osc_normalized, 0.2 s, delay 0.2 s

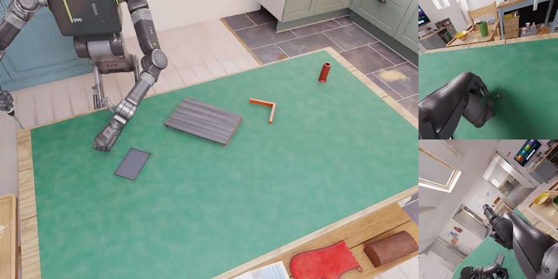R 525 -218 1069, 17 98 7, 98 -18 10, 0, tips 65 95 80, 22 40 71, 5 38 71, -12 35 68, -28 43 72. L 562 30 777, -23 -26 -94, -73 68 0, 4, tips 17 -33 106, 18 -60 108, 6 -44 74, -10 -40 66, -22 -39 59. Base. Camera 1472 370 1826, -64 9 -76, 14 99 1

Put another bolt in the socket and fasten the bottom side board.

[0.000, 0.000, 0.000, 0.000, 0.000, 0.000, 1.00, 0.000, 0.000, 0.000, 0.000, 0.000, 0.000, 0.000, 0.000, 0.000, 0.000, 0.000, 0.000, 0.000, 0.000, 0.000, -0.007, -0.010, -0.002, 0.002, 0.002, 0.014, 0.92, 0.000, 0.000, 0.000, 0.000, 0.000, 0.000, 0.000, 0.000, 0.000, 0.000, 0.000, 0.000, 0.000, 0.000, 0.000, 0.000, 0.000, 0.000]
